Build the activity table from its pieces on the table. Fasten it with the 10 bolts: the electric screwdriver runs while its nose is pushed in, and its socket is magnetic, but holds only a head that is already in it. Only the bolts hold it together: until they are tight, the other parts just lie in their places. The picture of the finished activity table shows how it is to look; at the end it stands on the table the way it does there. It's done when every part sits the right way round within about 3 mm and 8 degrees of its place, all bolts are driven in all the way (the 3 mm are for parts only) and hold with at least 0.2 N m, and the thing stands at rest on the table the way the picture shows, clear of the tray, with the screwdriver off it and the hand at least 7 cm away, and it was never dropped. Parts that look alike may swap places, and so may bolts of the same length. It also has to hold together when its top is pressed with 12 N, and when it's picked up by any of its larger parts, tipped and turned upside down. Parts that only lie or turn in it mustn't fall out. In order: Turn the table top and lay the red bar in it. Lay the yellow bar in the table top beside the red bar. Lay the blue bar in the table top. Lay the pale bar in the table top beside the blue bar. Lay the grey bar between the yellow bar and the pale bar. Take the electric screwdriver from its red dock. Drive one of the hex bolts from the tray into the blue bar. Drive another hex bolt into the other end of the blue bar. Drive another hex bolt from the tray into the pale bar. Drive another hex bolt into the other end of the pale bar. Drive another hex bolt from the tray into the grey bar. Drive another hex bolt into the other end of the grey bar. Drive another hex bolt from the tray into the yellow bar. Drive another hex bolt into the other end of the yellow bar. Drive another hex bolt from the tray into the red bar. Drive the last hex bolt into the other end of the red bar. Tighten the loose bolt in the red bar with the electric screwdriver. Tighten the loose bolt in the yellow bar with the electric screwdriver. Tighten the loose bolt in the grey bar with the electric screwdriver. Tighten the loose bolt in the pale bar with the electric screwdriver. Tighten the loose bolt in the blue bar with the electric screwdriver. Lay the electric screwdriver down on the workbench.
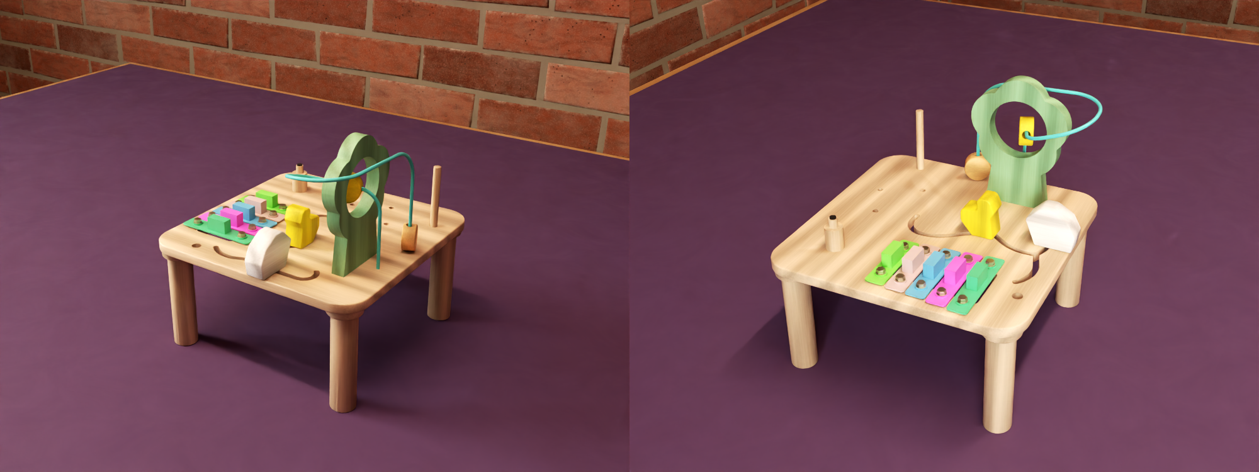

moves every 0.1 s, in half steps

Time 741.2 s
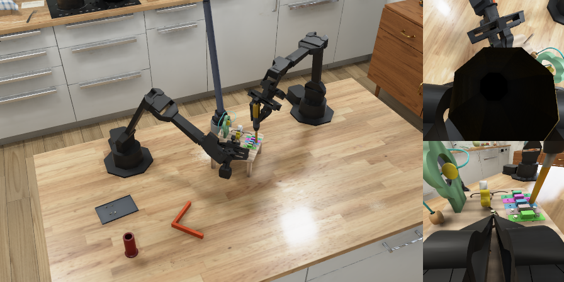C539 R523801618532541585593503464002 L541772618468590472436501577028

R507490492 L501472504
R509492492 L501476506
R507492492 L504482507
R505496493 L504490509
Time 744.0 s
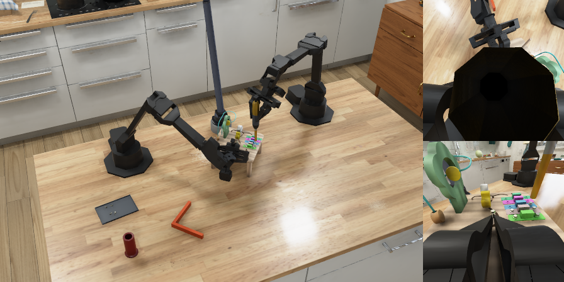C539 R523801617532531589594503465002 L540769617468590472436501577028

R508472490519502486500
R507474492514502489500
R507478492
hold
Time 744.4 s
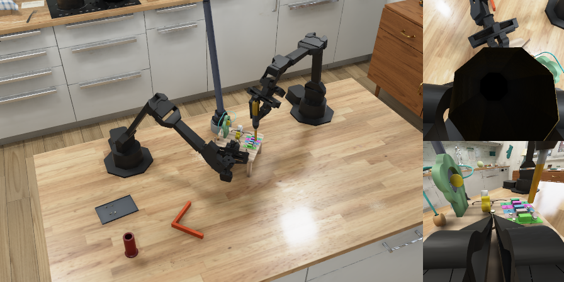C539 R523799617533523591594503465002 L540769617468590472436501577028

hold
hold
hold
hold
hold
hold
hold
hold
hold
hold
hold
hold
hold
hold
L492470500
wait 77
L494470499
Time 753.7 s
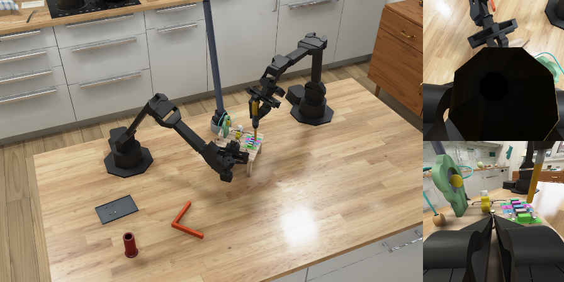C539 R523799617534523591594503465002 L540769617468590472436501577028

L491458498
L491444496
L487432495
L483432497491498506500
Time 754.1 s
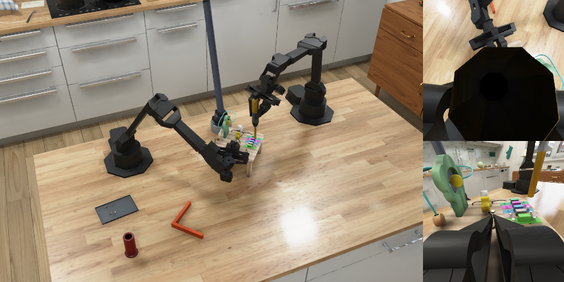C539 R523799617534523591594503465002 L539765616468590472436501576028

L479442498
L473454499
L467464497
L464470493493500506500
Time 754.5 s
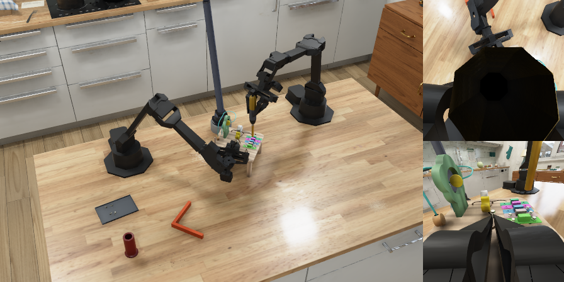C539 R523799617534523591594503465002 L536762616468590470435502576028

L459470490
L455470491491498508500
L451470492
L449468492
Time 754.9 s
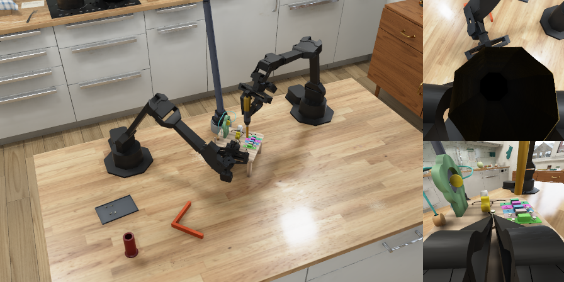C539 R523799617534523591594503465002 L530762614468589469434502575028

L449468492491500506500
L449468492
L455468491491498506500
L460466492
